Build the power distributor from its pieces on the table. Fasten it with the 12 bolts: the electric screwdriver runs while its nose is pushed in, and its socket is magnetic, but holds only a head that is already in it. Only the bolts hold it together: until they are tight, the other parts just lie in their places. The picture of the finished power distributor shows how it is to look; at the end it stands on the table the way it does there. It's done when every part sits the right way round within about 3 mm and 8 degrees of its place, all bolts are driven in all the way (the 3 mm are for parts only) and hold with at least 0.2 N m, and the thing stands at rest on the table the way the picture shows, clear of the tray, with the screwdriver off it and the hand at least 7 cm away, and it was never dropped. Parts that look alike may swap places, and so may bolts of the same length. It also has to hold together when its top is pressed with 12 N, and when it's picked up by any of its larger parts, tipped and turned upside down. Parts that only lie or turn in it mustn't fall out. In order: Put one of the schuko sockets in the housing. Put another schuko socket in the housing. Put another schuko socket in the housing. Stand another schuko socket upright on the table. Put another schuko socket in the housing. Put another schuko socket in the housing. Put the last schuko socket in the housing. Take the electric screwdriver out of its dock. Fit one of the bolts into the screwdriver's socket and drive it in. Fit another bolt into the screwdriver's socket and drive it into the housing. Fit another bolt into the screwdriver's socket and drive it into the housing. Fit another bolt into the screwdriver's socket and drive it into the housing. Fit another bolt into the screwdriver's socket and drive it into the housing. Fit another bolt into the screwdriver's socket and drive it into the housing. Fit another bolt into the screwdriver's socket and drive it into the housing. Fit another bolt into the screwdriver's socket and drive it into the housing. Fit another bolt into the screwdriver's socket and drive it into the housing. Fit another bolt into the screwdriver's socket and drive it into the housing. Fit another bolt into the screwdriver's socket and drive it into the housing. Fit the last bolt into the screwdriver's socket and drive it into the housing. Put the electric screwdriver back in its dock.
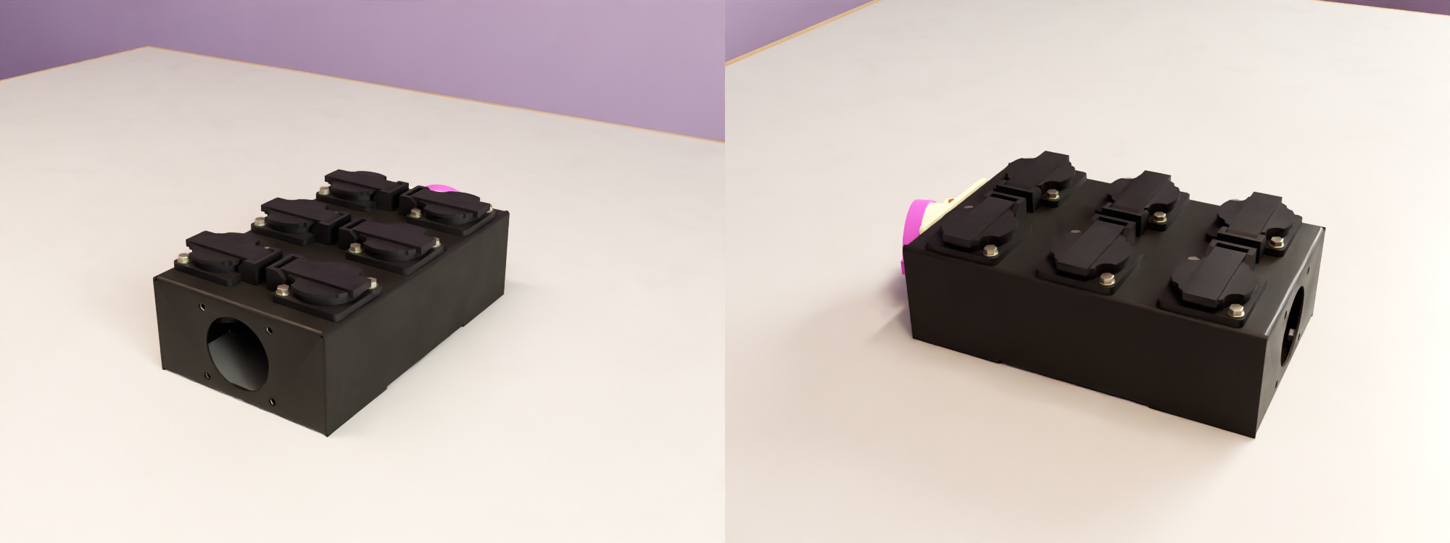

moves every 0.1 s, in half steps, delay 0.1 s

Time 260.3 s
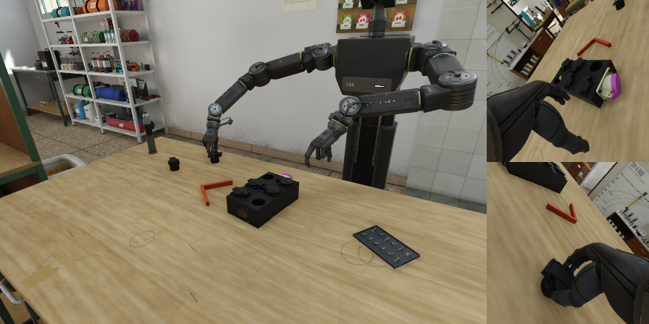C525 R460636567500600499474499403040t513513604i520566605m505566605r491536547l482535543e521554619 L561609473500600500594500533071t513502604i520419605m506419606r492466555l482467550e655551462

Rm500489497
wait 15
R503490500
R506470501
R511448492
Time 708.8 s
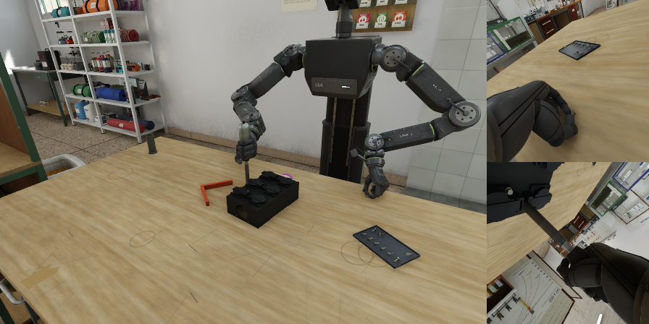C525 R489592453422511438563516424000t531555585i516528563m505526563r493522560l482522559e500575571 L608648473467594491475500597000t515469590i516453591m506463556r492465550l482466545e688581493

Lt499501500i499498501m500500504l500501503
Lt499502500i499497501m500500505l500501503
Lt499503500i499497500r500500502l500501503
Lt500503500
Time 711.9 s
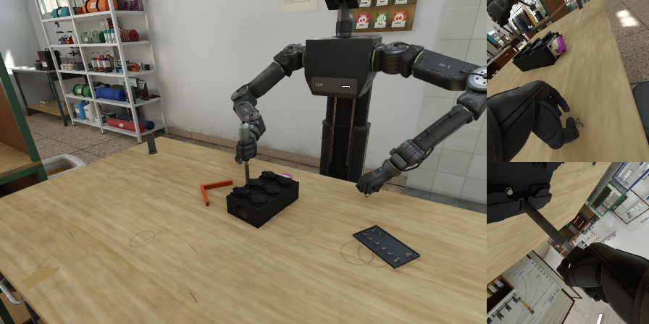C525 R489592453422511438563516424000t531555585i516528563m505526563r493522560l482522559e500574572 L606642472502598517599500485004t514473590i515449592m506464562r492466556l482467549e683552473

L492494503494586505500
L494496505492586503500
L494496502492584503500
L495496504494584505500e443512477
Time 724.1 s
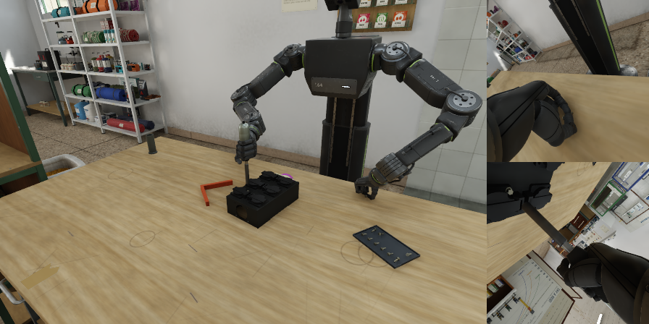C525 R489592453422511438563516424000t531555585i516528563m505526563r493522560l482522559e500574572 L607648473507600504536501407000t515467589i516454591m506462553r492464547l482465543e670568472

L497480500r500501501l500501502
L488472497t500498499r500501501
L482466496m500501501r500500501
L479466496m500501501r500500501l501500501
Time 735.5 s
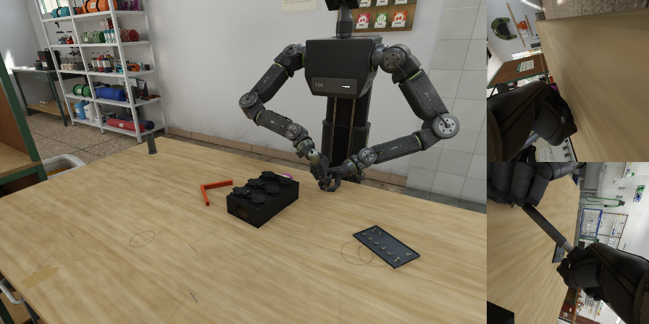C525 R558623464473562427593496462000t531555585i516528563m505526563r493522560l482523559e508580565 L572646485451553431581500442000t515466590i516455591m506463556r492465551l482466545e681595507

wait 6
Rt498504498 Lt502496498i501504498r500500499
Lt502495497i501505497m500499498r500500498l500500499
Lm500500498l500500498
Lm500500498r500499498
Lm500500498r500499498l500499499
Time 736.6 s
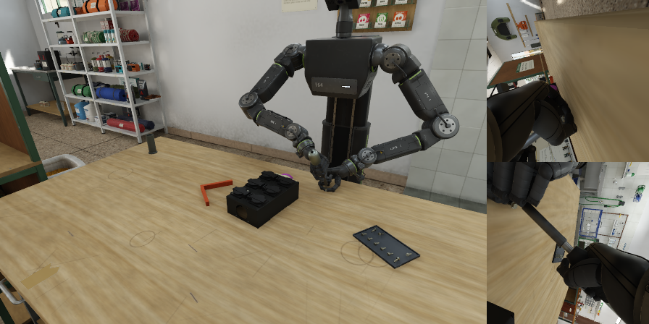C525 R558623464473562427593496462000t531555585i516528563m505526563r493522560l482523559e508580565 L572646485451553431581500442000t515466590i516455591m506463555r492465549l482466544e681595506

Ll500499499
hold
hold
hold
hold
hold
hold
Rl499510479
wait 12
Lt502495498
hold
hold
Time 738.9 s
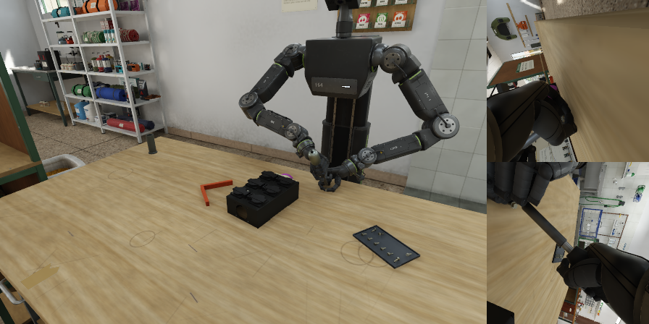C525 R558623464473562427593496462000t531555585i516528563m505526563r493522560l482522559e508580565 L572646485451553431581500442000t515466590i516455591m506463553r492464547l482465543e681595506

hold
hold
hold
hold
Rl500511479
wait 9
Rl499510479
hold
hold
hold
hold
Rm501512484
hold
hold
hold
Rm500512484r498514483
hold
Rm499512484
Rt497504498
hold
hold
hold
hold
hold
hold
hold
Ri501509483
hold
Rr499514482
hold
Ri502509483
hold
hold
hold
hold
hold
hold
Rr498514482
hold
hold
hold
hold
hold
Rl500510478
Rt498503498
hold
hold
Rm500513485
Ri502509483
hold
hold
hold
hold
hold
Rt498504498m500512484
hold
hold
hold
Rl499510479
hold
hold
hold
hold
Ri503509483
hold
Rt498504498
Rt498504498i502509483
Rl500511479
Rt498504498
hold
hold
hold
hold
hold
Rm500512483
Rl499510479
hold
hold
hold
Ri501509483
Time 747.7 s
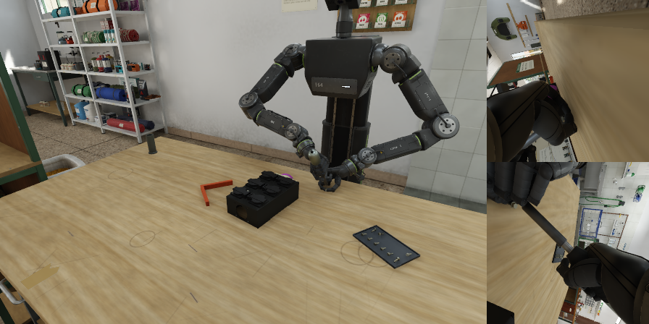C525 R558623464473562427593496462000t531555586i516528563m504526563r493522560l482522559e508580565 L572646485451553431581500442000t515466590i516455591m506463553r492464547l482465543e681595506

hold
Rr499514482
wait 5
Ri502509483r498514482
hold
Rm499512484
Rt497504498
hold
hold
hold
Rm500512484
R502496503500500503500
R510490507494498512500
R518486511488498524500
R522484513483500530500
R524484515479500533500
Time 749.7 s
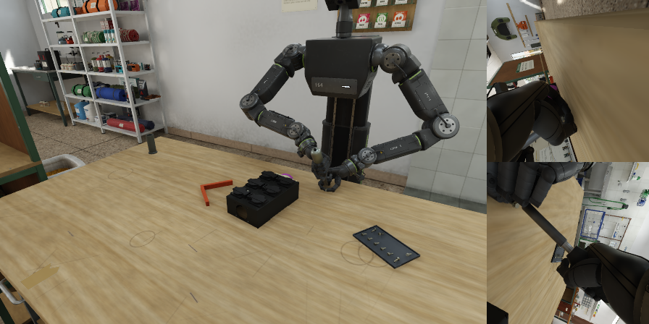C525 R560621465467555423593504463000t531555586i516528563m504526563r493522560l482522559e510583566 L572646485451553431581500442000t515466590i516455591m506463553r492464547l482465543e681595506

R524484515483502530500
R520486513485502526500
R516490511489500518500 L500498503
R510496507492500513500
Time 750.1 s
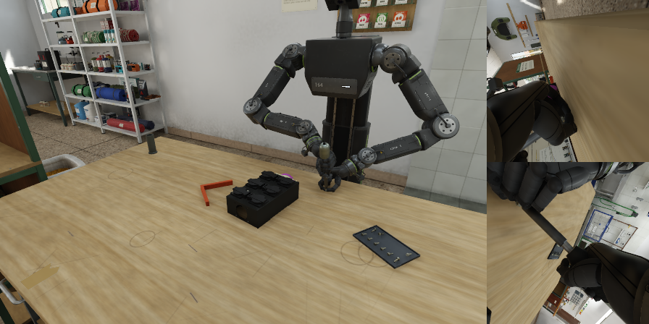C525 R563618467459541419591515462000t531555586i516528563m504526563r493522560l482522559e513588568 L572646485451553431581500442000t515466590i516455591m506463553r492464547l482465543e681595506

R506498505
R504500505
hold
R500500503
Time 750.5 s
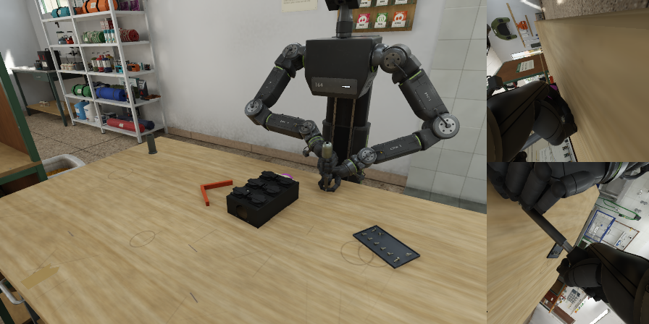C525 R564619467458538418591517462000t531555586i516528563m504526563r493522560l482522559e514589568 L572646485451553431581500442000t516466590i516455591m506463553r492464547l482465543e681595506

R500500503
hold
Rm500512484
hold
hold
hold
hold
hold
hold
hold
Rl500511479
Rt498503497
hold
hold
hold
Rt498503499
hold
hold
Rt498503499l499510480
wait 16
Rt498504498
hold
hold
hold
hold
hold
hold
hold
Rl499510479
hold
hold
hold
Rt497504498
hold
hold
hold
hold
Rr498514482
hold
hold
Rl500511479
hold
Rt498504498
hold
hold
hold
hold
hold
hold
hold
hold
Rl499510479 Lt501495497
hold
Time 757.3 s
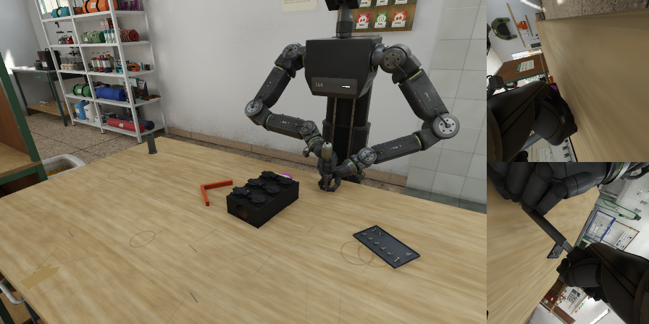C525 R564619467458539418591517462000t531555586i516528563m505526563r493522560l483523559e514589568 L572646485451553431581500442000t516466590i516455591m506463553r492464547l482465543e681595506

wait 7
Rr499514482
hold
R501500502
R501502502
hold
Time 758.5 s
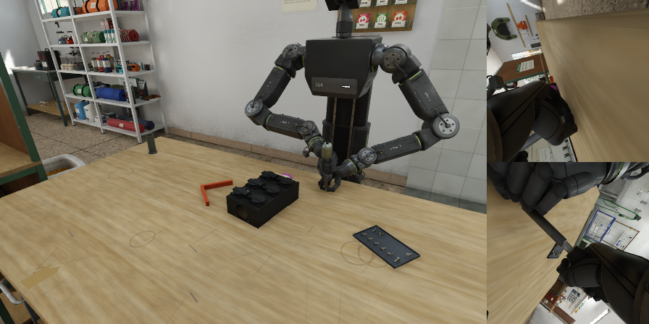C525 R564619467458538418591517462000t531555586i516528563m505526563r493523560l482522559e515589568 L572646485451553431581500442000t516466590i516455591m506463553r492464547l482465543e681595506

R500500503t498504497
R500500503
Rr498514482
R500500503
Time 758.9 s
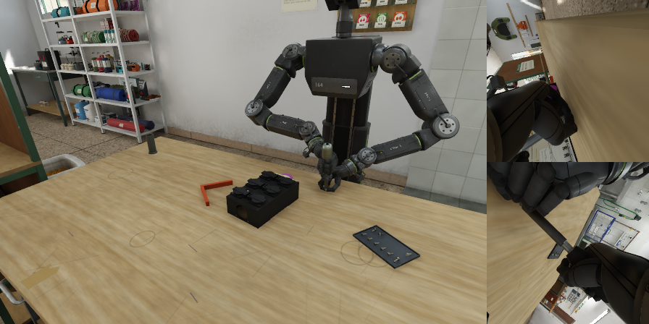C525 R564620467458538418591517462000t531555585i516528563m505526563r493523560l482522559e515589568 L572646485451553431581500442000t516466590i516455591m506463553r492464547l482465543e681595506

R500500503
R500502503
R500502503
R500502503
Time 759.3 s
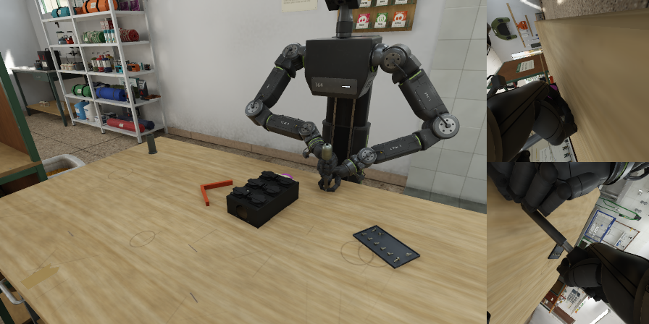C525 R564620467458539418591517462000t531555585i516528563m505526563r493522560l482522559e515589568 L572646485451553431581500442000t516466590i516455591m506463553r492464547l482465543e681595506

R501502502t498503499i501509483
hold
hold
R500500503
Rt497503498
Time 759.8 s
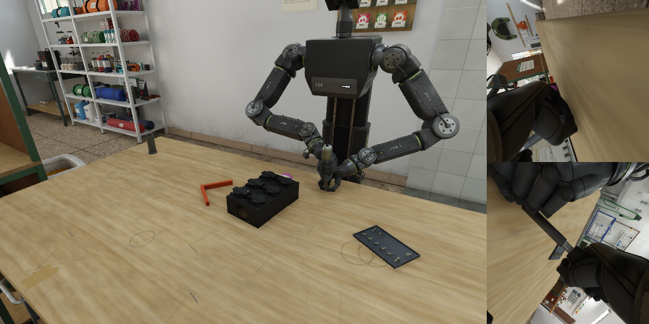C525 R564621467458539418591517462000t531555586i516528563m505526563r493522560l482522559e515589568 L572646485451553431581500442000t516466590i516455591m506463553r492464547l482465543e681595506

R501500502i502509483
hold
R502500503
R502500506
R500500507
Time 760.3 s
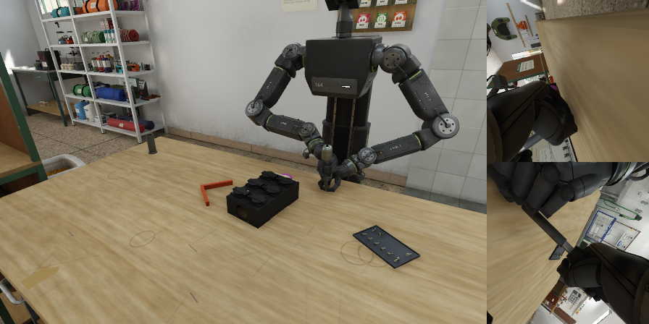C525 R564621467458539418591517462000t530555585i516528563m505526563r493522560l482522559e515589568 L572646485451553431581500442000t516466590i516455591m506463553r492464547l482465543e681595506

R498500507l500511479
hold
R497502502
R498502501
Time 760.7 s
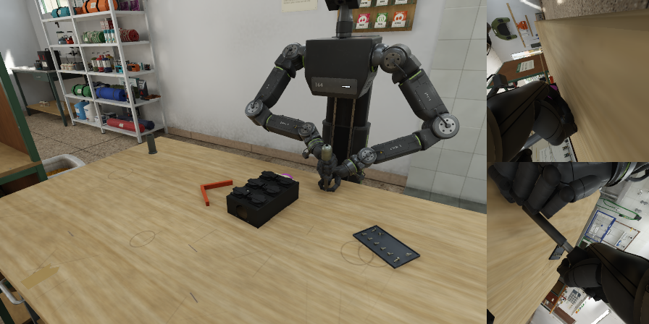C525 R563621467458539418591517462000t530555585i516528563m505526563r493522560l483523559e515589569 L572646485451553431581500442000t516466590i516455591m506463553r492464547l482465543e681595506

R500502500500500500500
hold
R503500500
hold
